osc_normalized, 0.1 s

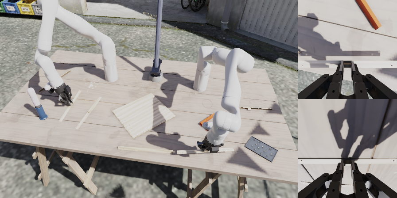R 383 -520 31, 1 26 -96, -100 3 0, 17. L 638 351 78, -25 -6 -97, -22 97 0, 17. Camera 1323 159 1017, -72 -12 -68, -16 99 0

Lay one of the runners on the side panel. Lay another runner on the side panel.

[0.000, 0.000, 0.000, 0.000, 0.000, 0.000, 1.00, -0.069, -0.125, 0.006, -0.012, 0.004, 0.066, 1.00]
